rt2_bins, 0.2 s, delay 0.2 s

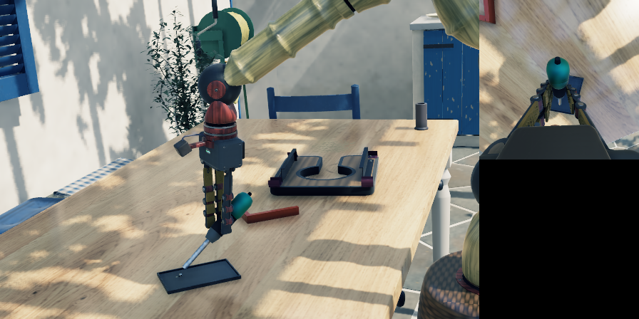R 570 94 102, 9 -3 -100, -77 63 -9, 30. Base. Camera 21 1320 591, 36 -89 -26, -93 -36 -8

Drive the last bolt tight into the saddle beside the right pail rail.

0 127 129 127 132 128 122 255 128 128 128
